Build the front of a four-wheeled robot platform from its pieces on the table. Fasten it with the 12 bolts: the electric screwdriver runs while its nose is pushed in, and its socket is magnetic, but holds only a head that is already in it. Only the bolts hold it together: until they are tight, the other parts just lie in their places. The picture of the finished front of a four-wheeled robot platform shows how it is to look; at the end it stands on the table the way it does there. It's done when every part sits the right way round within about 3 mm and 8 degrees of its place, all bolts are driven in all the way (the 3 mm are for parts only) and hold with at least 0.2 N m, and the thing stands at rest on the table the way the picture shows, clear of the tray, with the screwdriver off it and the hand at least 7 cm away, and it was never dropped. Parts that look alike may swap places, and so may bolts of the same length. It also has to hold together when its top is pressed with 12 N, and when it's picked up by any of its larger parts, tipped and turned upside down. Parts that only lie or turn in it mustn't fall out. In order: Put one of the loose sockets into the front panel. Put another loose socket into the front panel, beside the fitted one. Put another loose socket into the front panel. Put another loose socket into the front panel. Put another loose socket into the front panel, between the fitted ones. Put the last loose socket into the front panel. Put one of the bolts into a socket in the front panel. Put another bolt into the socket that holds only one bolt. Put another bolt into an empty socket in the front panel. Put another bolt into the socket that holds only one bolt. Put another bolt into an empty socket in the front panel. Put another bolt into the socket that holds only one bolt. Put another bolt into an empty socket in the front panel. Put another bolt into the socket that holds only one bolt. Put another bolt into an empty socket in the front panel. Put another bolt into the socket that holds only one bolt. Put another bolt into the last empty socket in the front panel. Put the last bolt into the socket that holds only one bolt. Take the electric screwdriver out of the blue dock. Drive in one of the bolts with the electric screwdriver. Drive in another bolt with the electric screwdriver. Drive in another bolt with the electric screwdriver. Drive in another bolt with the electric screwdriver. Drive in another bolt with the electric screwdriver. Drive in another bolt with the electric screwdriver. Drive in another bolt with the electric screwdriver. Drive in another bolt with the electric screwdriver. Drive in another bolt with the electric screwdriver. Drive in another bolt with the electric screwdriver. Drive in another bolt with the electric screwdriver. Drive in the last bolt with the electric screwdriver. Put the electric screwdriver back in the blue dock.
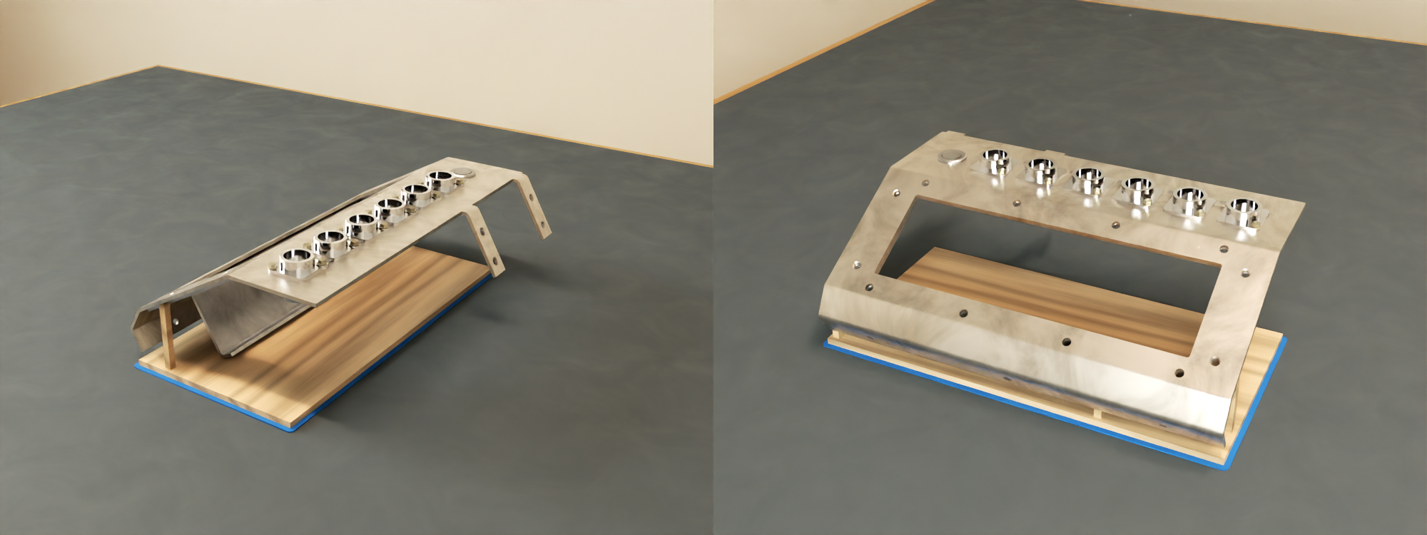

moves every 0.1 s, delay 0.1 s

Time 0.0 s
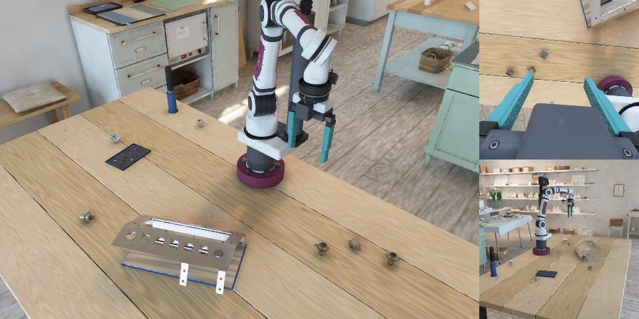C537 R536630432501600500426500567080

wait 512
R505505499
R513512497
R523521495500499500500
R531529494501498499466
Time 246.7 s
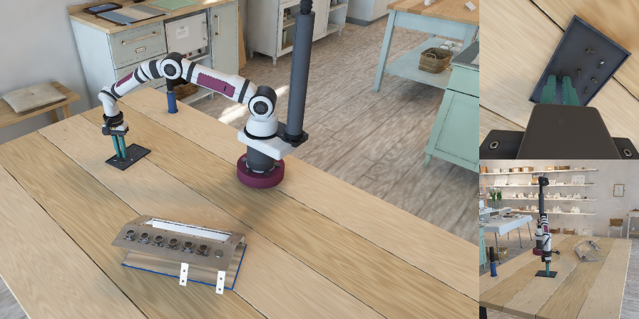C537 R383712543500600499599500486010

R501505500500500500496
R500500500
hold
hold
hold
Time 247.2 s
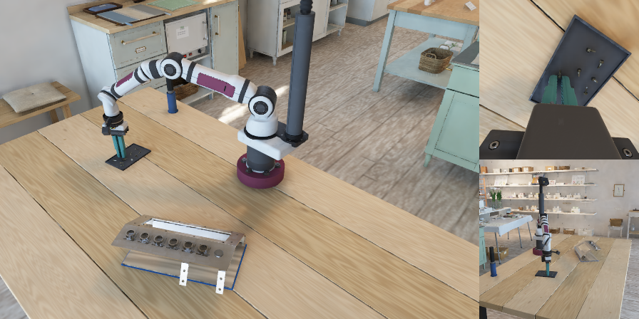C537 R383712543500600499599500486006

hold
hold
R500500500500500500497
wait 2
R500500500500500500505
hold
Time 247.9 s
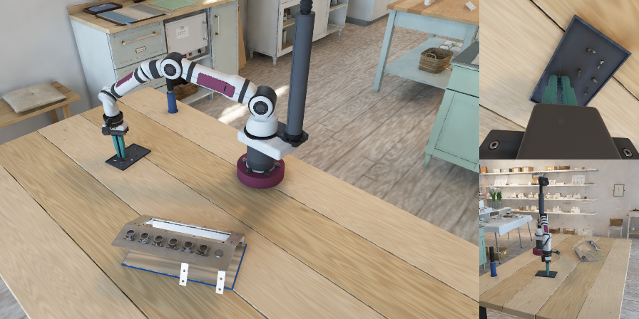C537 R383712543500600499599500486006

hold
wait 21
R501496499
R501486497
R504476489498499500500
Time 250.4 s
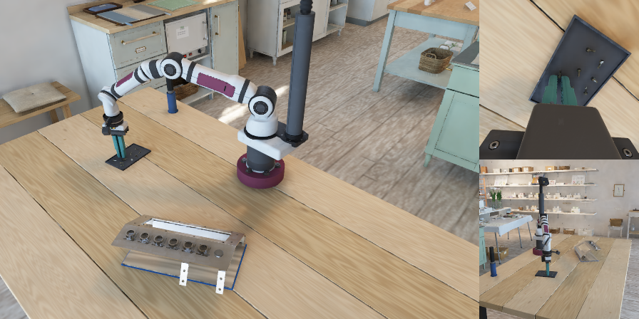C537 R383711543500600499599500486006

R508469476494498499500
R512468464489497497500
R514472454483495496500
R514477448479494496500
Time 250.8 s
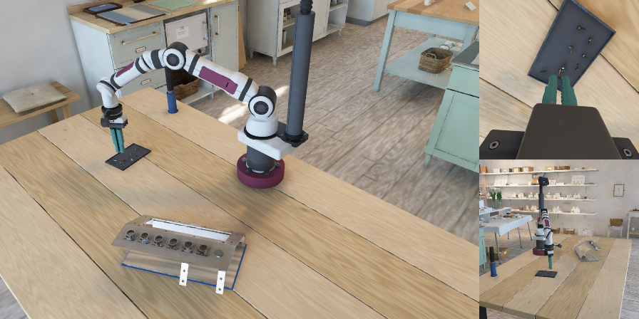C537 R386699532501599489599497489006

R514480446477493496500
R515482446477493496500
R517483445477493496500
R517484445477493496500
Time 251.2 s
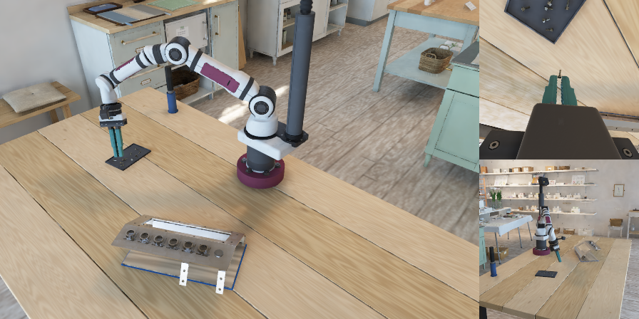C537 R393690510508592461600491501006

R518486445476493496500
R517489445476493496500
R517491445477493496500
R517491445477493496500
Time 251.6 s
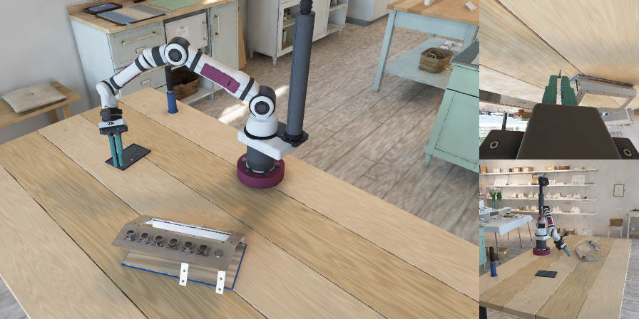C537 R400685488518574435598488514006

R517492446477494496500
R518492447477494496500
R518491447477494496500
R517489446477493496500
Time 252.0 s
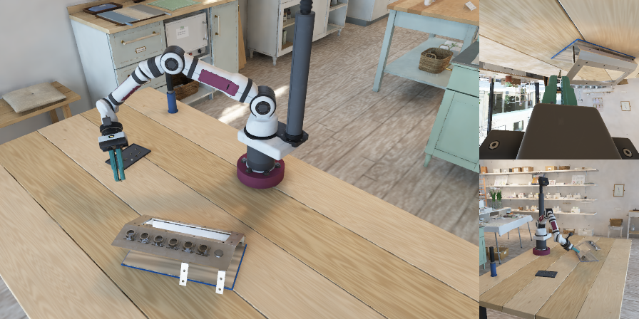C537 R407681466528550418596489527006

R516489447477493496500
R516489448477494497500
R517489450477494497500
R517490452479494496500
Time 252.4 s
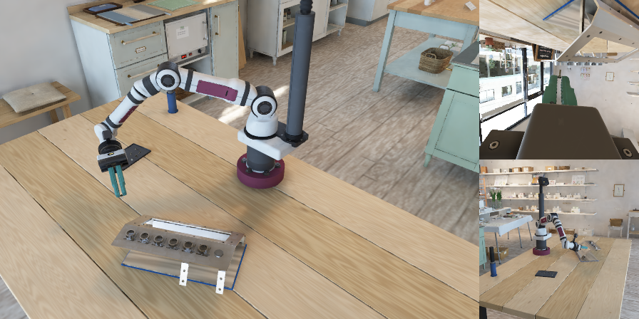C537 R414677444539521410592495539006

R515494455482495497500
R513499460486497498500
R511505467492499499500
R508511477496500499500
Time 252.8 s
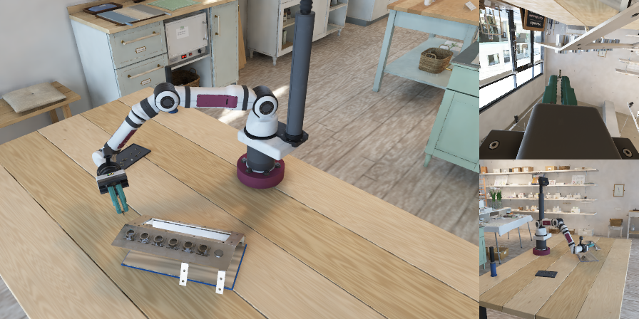C537 R420675427546499411589501546006

R505514488
R502512496
R501507499
hold
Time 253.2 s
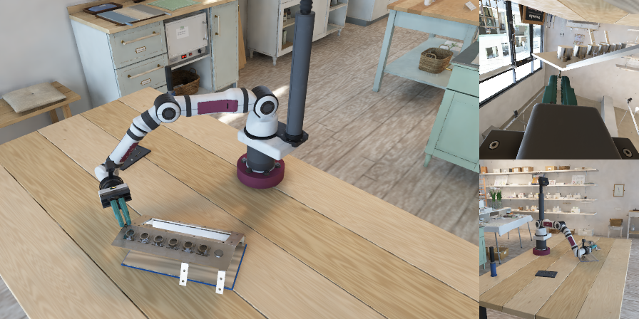C537 R422680422546497411589502545006

hold
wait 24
R501501500
R502502501
R502502501
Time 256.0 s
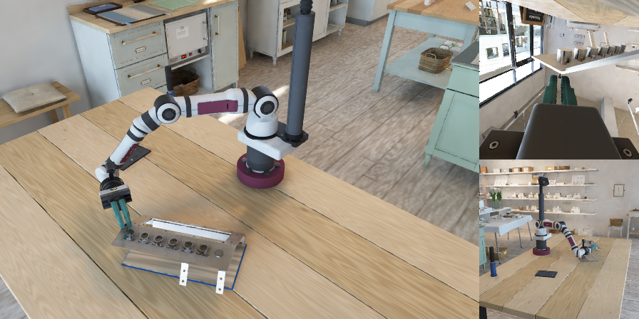C537 R422680422545497411589502545006

hold
R501502500
R501503500
R501503500
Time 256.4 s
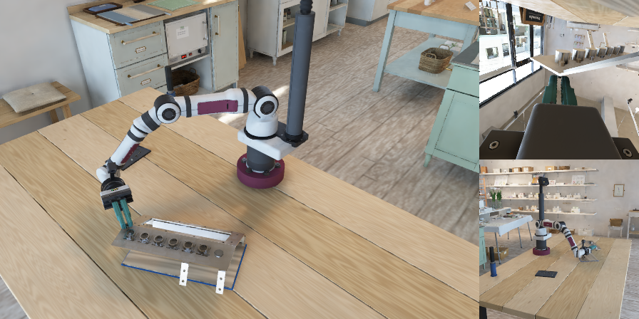C537 R423681422545497411589502545006

R500503500
R500502500
hold
hold
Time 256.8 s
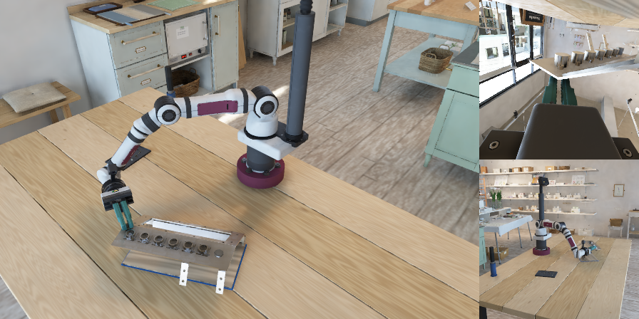C537 R423682422545497411589502545006

hold
hold
R500500500500500500514
R500500500500500500504
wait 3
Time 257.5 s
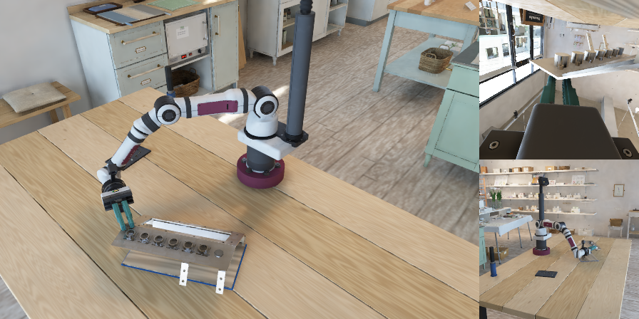C537 R423682422545497411589502545010

hold
hold
hold
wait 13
R500498502
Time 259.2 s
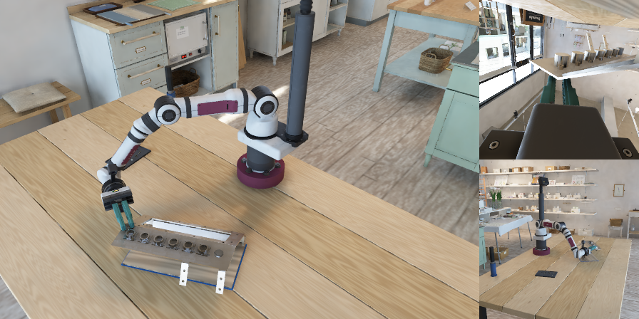C537 R423682422545497411589502545010

R498491506500501500500
R494485514500502501500
R489485528501504506500
R487490540503504512500
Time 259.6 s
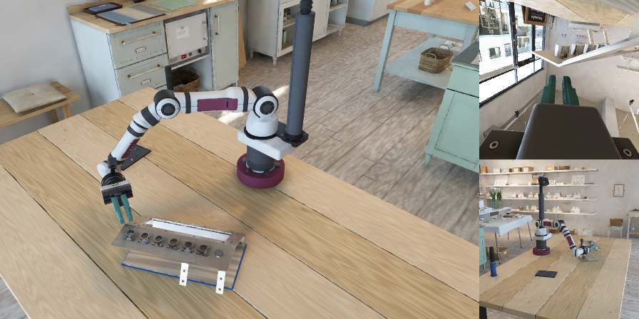C537 R421677428542499409591504542010

R487497543503502521500
R489502541504499528503
R491505539504497532500
R492507539505495533500
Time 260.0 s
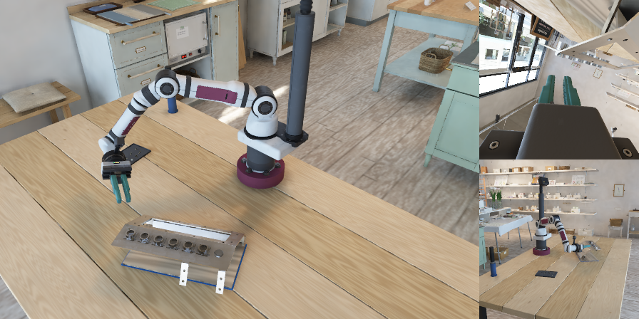C537 R416677446538518409584534542013

R493508539505492533500
R492509539506491532500
R491508539506490531500
R490507539507488531500
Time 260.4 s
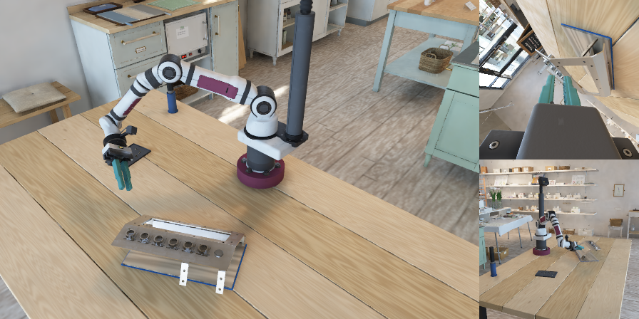C537 R412680462533541415556564553013

R490507540508486530500
R490508540509485530500
R490508540509484529500
R490508540509483528500
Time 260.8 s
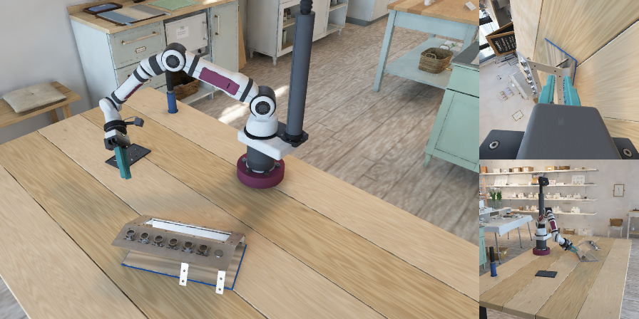C537 R408683478527562427515573567013

R488508540510481526500
R487507540511480525500
R488507541511479524500
R490506542511478523500
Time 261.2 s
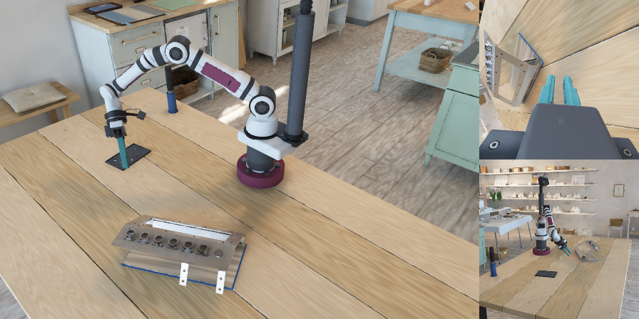C537 R404686494519580442470561574013

R490507544512476522500
R490508544513475520500
R489509545513474518500
R488509545513473517500
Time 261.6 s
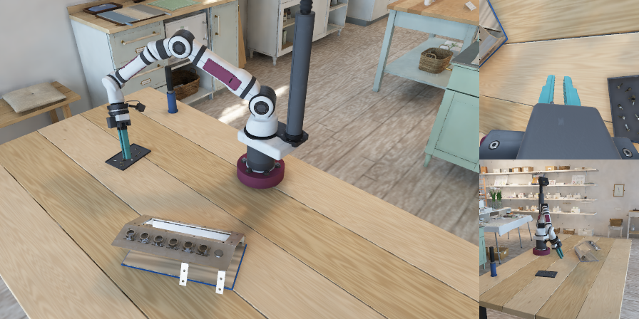C537 R400689512511592461432535564013

R487511543514472515500
R486512542514472513500
R487513542514471511500
R488514543514471510500
